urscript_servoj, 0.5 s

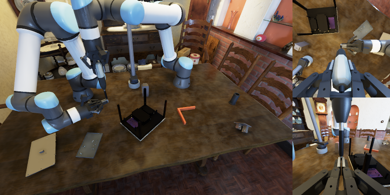R joints -20 17 122 55 50 4, 352 -219 920, -50 86 -7, 86 50 0, 2. L joints 54 25 57 82 90 -96, 342 -199 1128, 0 -1 -100, 50 -86 1, 32. Camera 957 -89 1446, -74 15 -66, 20 98 0
servoj([-0.3496, 0.2904, 2.1312, 0.9517, 0.8787, 0.0648]) # right
rq_move(249) # right
servoj([0.9451, 0.4297, 0.9925, 1.4323, 1.5697, -1.6700]) # left
rq_move(158) # left

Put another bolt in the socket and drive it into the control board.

rq_move(255) # right
servoj([0.9451, 0.4260, 1.0220, 1.4581, 1.5698, -1.6701]) # left
rq_move(188) # left
